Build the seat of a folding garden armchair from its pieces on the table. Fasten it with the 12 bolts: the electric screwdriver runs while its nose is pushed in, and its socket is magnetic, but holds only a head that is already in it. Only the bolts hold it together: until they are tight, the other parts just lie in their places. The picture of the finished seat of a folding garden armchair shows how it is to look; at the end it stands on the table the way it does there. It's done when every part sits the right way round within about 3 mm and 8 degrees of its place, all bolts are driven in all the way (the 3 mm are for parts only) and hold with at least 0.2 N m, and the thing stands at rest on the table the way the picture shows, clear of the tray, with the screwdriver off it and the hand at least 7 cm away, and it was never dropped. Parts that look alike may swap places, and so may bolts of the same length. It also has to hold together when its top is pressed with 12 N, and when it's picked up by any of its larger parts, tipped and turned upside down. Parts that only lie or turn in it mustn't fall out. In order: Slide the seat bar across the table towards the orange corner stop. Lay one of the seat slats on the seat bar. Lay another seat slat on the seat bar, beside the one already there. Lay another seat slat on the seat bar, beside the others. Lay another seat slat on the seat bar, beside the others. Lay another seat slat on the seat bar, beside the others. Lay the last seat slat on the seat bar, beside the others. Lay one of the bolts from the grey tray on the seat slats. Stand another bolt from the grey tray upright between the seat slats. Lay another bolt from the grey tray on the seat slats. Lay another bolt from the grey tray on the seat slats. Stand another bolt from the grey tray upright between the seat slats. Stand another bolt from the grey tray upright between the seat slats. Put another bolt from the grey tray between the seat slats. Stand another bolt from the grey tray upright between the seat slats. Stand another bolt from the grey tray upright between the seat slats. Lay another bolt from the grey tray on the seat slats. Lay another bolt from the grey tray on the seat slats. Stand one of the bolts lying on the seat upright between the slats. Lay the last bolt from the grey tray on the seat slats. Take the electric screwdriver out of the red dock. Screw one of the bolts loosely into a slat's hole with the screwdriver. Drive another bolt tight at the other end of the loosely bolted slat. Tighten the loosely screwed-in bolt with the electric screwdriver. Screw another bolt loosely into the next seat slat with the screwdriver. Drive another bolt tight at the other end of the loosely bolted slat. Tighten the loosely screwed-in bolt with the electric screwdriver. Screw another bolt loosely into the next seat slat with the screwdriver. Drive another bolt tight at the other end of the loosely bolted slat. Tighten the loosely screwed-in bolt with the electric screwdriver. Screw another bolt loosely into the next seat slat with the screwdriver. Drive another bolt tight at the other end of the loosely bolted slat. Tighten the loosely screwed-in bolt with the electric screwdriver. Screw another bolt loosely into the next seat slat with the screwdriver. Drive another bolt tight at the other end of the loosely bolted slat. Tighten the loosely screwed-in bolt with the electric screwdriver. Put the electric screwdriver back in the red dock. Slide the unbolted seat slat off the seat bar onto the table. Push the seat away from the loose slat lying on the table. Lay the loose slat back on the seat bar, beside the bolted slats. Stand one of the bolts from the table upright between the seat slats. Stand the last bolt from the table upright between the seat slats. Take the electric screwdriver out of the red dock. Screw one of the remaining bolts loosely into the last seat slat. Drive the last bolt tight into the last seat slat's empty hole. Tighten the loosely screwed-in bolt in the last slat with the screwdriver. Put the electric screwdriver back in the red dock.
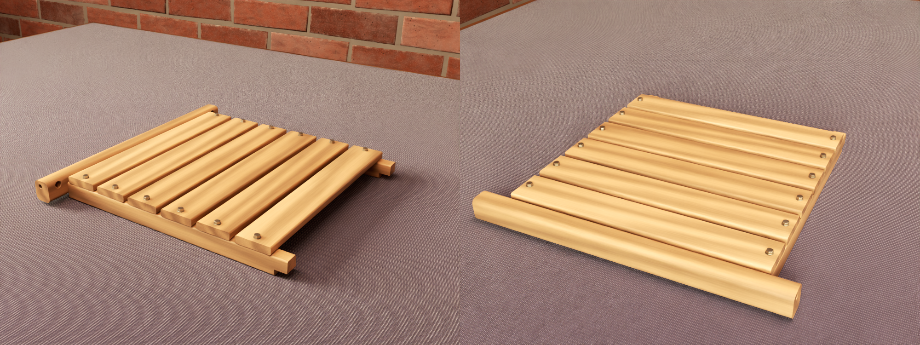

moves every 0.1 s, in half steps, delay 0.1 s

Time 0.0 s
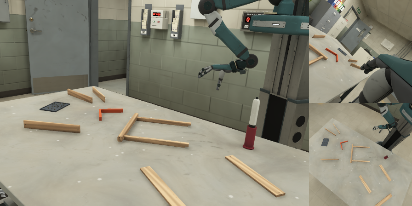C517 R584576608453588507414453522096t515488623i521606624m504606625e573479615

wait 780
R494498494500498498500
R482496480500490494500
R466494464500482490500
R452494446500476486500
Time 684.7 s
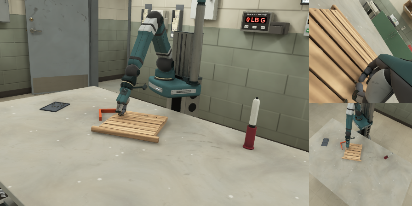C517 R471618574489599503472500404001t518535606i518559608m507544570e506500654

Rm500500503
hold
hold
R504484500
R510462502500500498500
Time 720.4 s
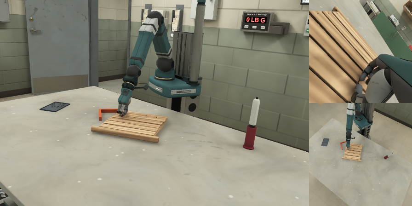C517 R473618574490599503472500404003t518534606i518561607m506543574e507500654

hold
hold
hold
hold
hold
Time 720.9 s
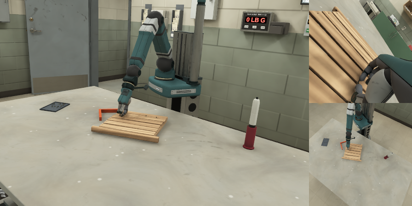C517 R473618574490599503472500404003t518534606i518561607m506543574e507500654

hold
hold
hold
hold
hold
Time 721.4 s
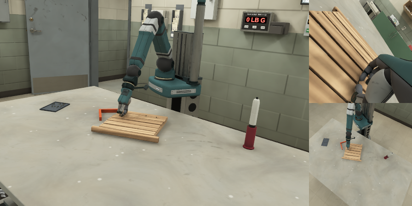C517 R473618574490599503472500404003t518534606i518561607m506543574e507500654

hold
hold
hold
hold
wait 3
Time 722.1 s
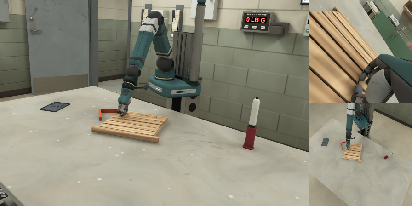C517 R473618574490599503472500404003t518534606i518561607m506543574e507500654

hold
hold
hold
hold
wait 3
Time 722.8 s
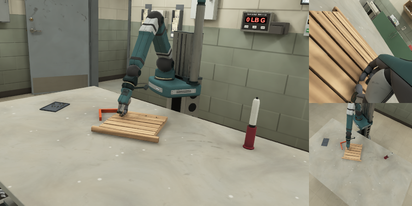C517 R473618574490599503472500404003t518534606i518561607m506543574e507500654

hold
hold
hold
hold
hold
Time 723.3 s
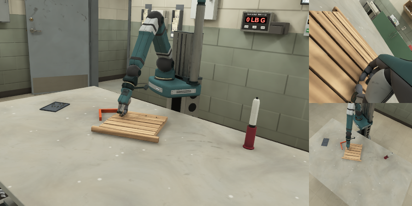C517 R473618574490599503472500404003t518534606i518561607m506543574e507500654

hold
hold
hold
hold
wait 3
